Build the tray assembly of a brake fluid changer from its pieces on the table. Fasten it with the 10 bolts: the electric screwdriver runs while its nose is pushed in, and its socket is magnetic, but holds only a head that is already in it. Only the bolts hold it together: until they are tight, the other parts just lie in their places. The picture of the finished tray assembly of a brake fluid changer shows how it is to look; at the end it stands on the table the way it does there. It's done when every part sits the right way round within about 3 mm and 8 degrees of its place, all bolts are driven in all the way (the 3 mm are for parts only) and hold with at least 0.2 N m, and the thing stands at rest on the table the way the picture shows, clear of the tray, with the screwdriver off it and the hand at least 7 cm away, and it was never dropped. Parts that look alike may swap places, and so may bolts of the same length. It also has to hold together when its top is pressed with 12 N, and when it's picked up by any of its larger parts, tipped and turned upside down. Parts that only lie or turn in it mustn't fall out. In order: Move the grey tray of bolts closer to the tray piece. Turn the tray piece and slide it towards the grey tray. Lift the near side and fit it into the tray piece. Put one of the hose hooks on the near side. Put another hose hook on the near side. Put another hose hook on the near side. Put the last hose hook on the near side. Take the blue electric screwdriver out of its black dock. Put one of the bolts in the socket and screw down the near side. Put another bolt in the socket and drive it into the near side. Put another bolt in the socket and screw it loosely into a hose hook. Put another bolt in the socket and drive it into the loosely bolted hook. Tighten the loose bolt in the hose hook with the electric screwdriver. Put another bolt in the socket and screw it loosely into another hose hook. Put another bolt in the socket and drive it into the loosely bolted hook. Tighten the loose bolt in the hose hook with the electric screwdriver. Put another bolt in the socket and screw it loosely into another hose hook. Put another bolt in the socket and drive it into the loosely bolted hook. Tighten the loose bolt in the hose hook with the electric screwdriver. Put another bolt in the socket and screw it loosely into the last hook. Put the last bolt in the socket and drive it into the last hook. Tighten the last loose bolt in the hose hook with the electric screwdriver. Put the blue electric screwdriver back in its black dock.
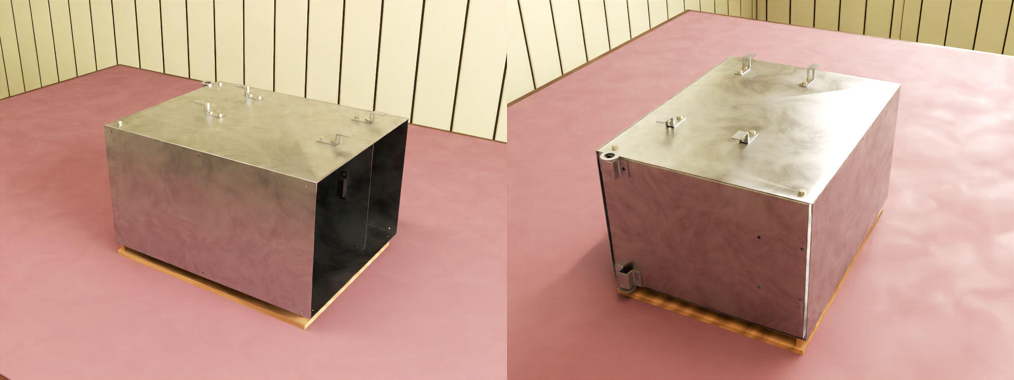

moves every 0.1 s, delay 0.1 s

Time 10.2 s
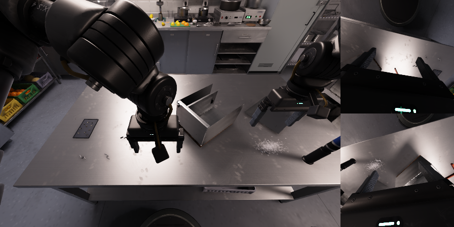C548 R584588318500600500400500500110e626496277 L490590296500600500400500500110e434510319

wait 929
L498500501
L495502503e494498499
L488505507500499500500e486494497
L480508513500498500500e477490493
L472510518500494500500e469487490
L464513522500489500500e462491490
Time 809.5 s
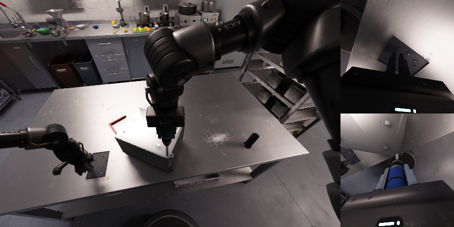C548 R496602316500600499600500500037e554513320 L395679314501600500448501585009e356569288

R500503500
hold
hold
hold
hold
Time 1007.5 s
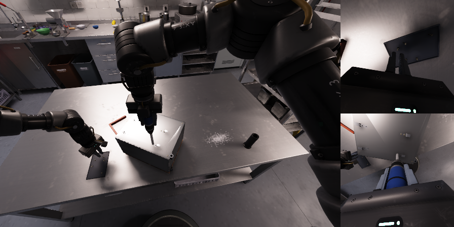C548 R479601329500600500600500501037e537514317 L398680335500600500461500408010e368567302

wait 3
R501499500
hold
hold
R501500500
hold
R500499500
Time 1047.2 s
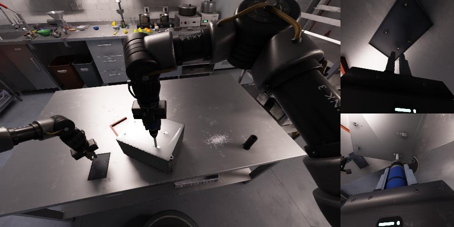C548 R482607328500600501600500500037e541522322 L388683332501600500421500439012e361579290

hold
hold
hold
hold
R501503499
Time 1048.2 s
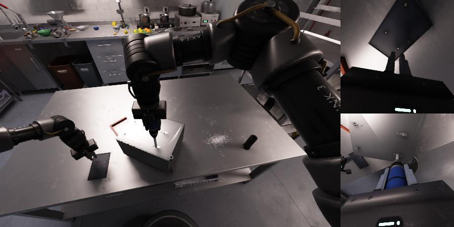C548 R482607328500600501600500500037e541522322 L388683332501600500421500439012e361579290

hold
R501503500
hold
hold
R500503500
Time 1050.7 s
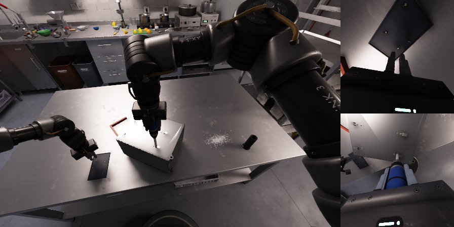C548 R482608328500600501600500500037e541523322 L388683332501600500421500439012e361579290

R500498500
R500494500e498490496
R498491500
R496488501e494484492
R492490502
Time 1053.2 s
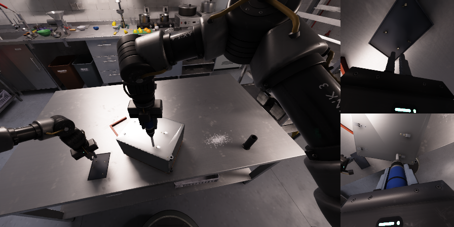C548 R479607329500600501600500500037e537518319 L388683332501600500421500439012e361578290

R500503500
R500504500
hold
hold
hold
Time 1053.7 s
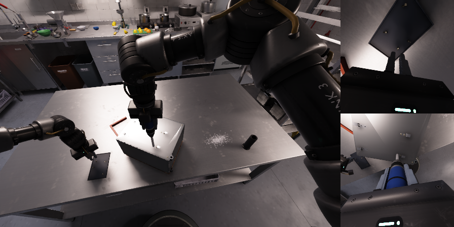C548 R479607329500600501600500500037e536518319 L388683332501600500421500439012e361578290

hold
hold
R501504500
R500503499
hold
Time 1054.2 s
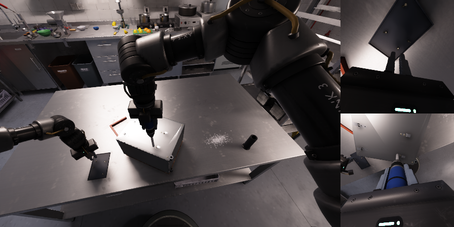C548 R479608329500600501600500500037e537518319 L388683332501600500421500439012e361578290

hold
hold
hold
hold
hold
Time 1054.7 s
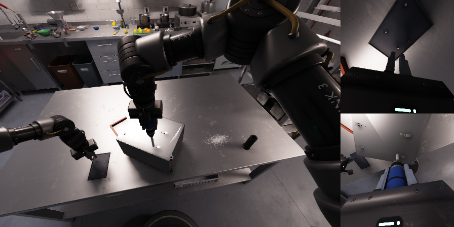C548 R479607329500600501600500500037e536518319 L388683332501600500421500439012e361578290

hold
hold
hold
hold
hold
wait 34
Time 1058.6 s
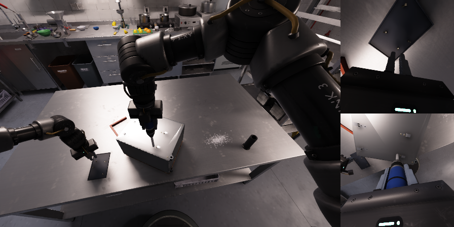C548 R479607329500600501600500500037e536518319 L388683332501600500421500439012e361578290

hold
hold
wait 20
R501502500
R501497500 L502502498
R501491500 L504504496500501500500
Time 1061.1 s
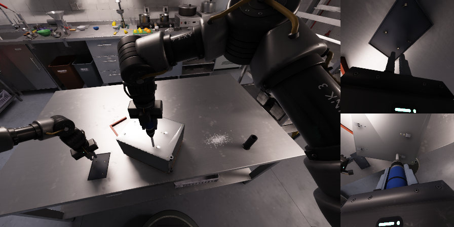C548 R479607329500600501600500500037e537517319 L388683332501600500421500439012e361579290

R501483499 L506507492500502500500
R501475499 L507509490500503500500
R500475499 L506509491500503500500
R500482499e500486493 L504508494500502500500
R500490500 L502507498
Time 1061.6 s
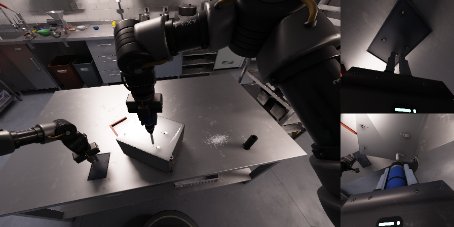C548 R479598329500600501600500500037e537511316 L391687329501600500418500442012e361581290

L501506499
L501504500
hold
hold
L500499499500500500496
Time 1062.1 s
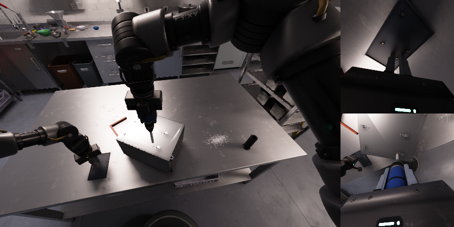C548 R479597329500600501600500500037e537511315 L391689328501600500418500443012e362582289

hold
L500500500
hold
hold
hold
L500500500500500500495
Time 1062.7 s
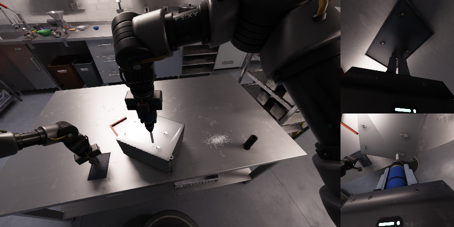C548 R479597329500600501600500500037e537511315 L391689328501600500418500443007e362582290

hold
hold
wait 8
L500498499
L500495499
L503493500500499500500
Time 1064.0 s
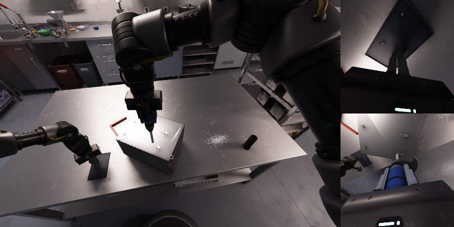C548 R479597329500600501600500500037e537511315 L391689328501600500418500442006e362582289

L507492501500497500500
L509496502500497500500
L509502502500497500500
L506507500
L502507499
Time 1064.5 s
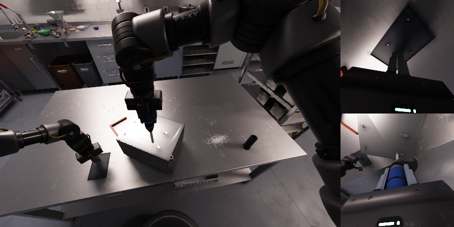C548 R479597329500600501600500500037e537511315 L395688329501600500421500439006e363582291

L500504499
L500502500500500500514
L500500500500500500506
hold
hold
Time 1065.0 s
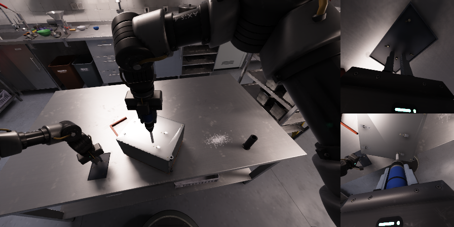C548 R479597329500600501600500500037e537511315 L395689329501600499421500439020e363583291

hold
hold
hold
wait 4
L500497500
L500493501
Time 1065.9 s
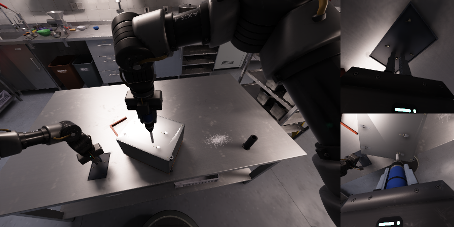C548 R479597329500600501600500500037e537511315 L395689329501600499421500439012e363583291

L497489504
L494487507
L493489508
L494492508
L496495505
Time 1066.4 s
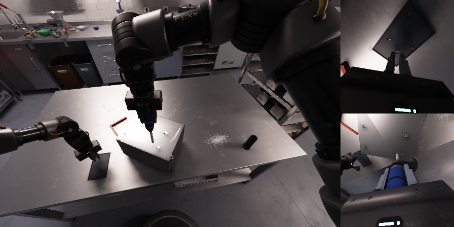C548 R479597329500600501600500500037e537511315 L392684331501600500421500439012e362580291

hold
hold
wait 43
L500501500
L500504500
L501507500
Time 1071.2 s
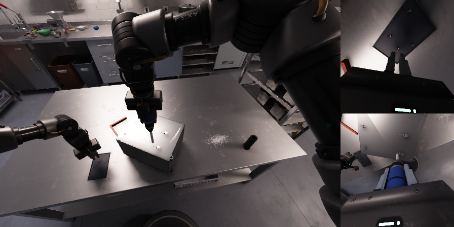C548 R479597329500600501600500500037e537511315 L392684332501600499421500439012e362580291

L500511499
L500511499
L500509499501499500500
L501506500e502501502
L501504500
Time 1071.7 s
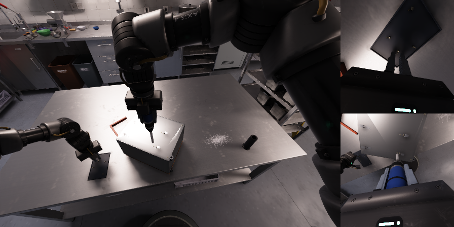C548 R479597329500600501600500500037e537511315 L392688332501600500421500439012e363583291

L501502501
hold
hold
L500500499500500500494
hold
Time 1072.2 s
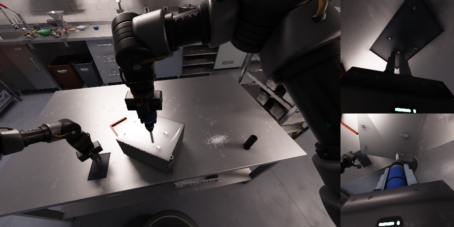C548 R479597329500600501600500500037e537511315 L392690333501600500421501438012e364583292

hold
hold
hold
hold
L500500500500500500495
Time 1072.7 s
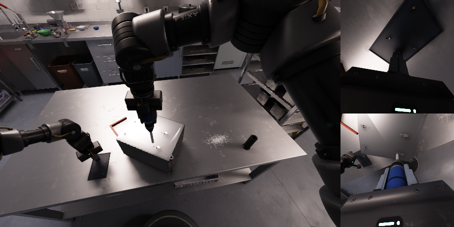C548 R479597329500600501600500500037e537511315 L392690332501600500421501438003e364583292

hold
hold
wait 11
L501499500
R501498500 L501495500500501500500
R501496500 L501489500
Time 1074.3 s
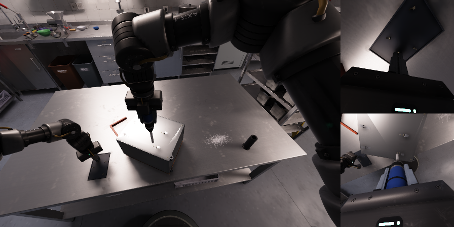C548 R479597329500600501600500500037e537511315 L392690332501600500421500438002e364583292

R502495501 L502478500500506500500
R503494501 L505469501501512499500
R505494502500500501500 L507460502502521497500
R506493503500500502500 L509456502503529496500
R508492504500500503500 L511456502505537496500
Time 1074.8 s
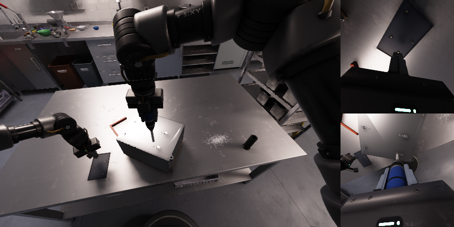C548 R480595330500600501600500500037e540509315 L394675333503600502410504457002e359574290

R509490504500500503500 L513460503506542496500e490475493
R509489505500500503500 L515464504507544496500
R510489505500500504500 L517468504508544497500
R511490506500500505500 L518471503509544497500
R512489507500500506500 L519473504510544498500
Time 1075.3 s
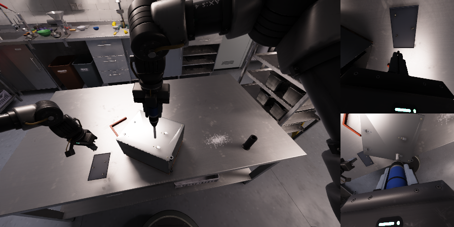C548 R485591333494600501600506500037e550508317 L401657335513599508405510530002e355564286

R513490507500500506500 L520475504511543498500
R513490507500500507500 L521477504511543499500e499488500
R513491507500500507500 L521479504512543499500
R513491508500500507500 L522480505514543500500
R513492508500500507500 L523482505515542500500
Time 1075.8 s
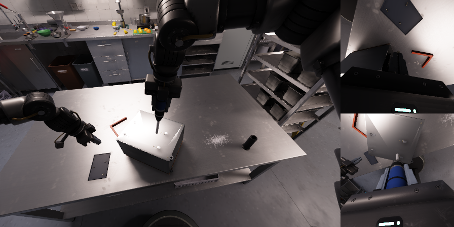C548 R491588337482598501598518500037e564509318 L411646337524596513453500588002e354560286

R513492508500500508500 L523483506516542501500
R513492509500500508500 L524484505517543501500
R513492509500500508500 L526486505518542502500e502494504
R513492509500500508500 L527487506520542503500
R514493508500500507500 L527487506521542503500
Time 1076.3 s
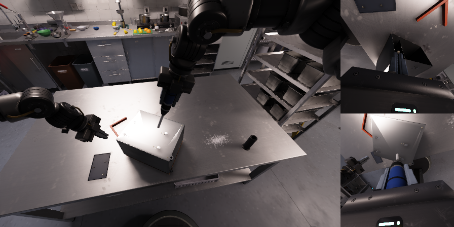C548 R497583341469595501595531500037e579511318 L423637340535592519524471593002e355556287

R514493509500500507500 L527488506521541503500
R513494508500500507500 L526491505521540504500
R512495509500500507500 L527492505522539505500
R512497508500500506500e520505498 L528492505523538505500e506500508
R512498508500500505500 L528493505524537505500
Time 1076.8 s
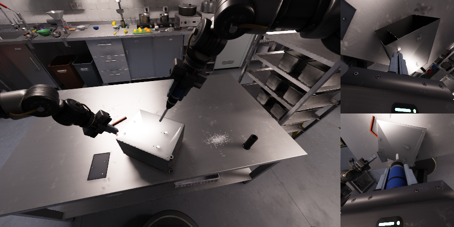C548 R504580346458591501591542500037e591515317 L437631342544586525576449540002e358556291

R511499507500500504500 L528493505525537505500
R509500506500500504500 L530494505526537506500
R507500506500500503500 L530494506527536507500e510502512
R506501506500500503500 L532494507527535507500
R505501505 L534494507528534507500
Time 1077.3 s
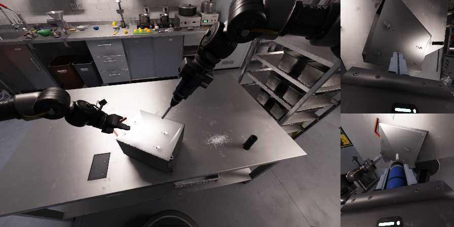C548 R508582349452588501588548500037e597519317 L452629346554579530583458464002e362559297

R504501503 L537496508529533508500
R502501502 L539496508530533509500
R501501501500500501500 L541495508528530508500
R501501501 L542494507526527507500e525503522
L541493506521521506500
